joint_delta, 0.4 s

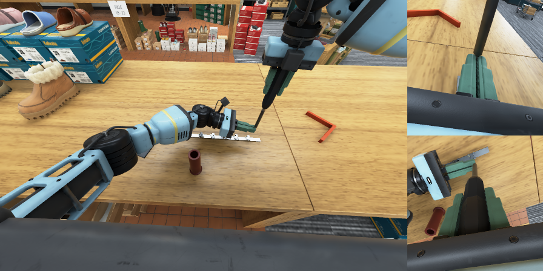R joints 134 33 -88 85 -78 100 63, 559 -179 1020, -2 1 -100, -17 -99 -1, 27. L joints 94 3 -83 51 -23 49 -100, 560 -167 844, -14 -98 -14, -99 14 0, 2. Torso joints 365. Base. Camera 203 4 1258, 60 3 -80, 5 -100 0

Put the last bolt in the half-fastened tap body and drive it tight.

R495502498505497496502473 L481491526483514520470498 B500500500
